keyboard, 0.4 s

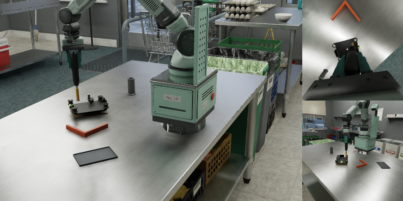R -354 455 1706, 1 100 0, -96 1 -28, 34. Camera 713, -1 35 94, 100 2 0

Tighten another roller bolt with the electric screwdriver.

> a16 f9 s5 q5 x10
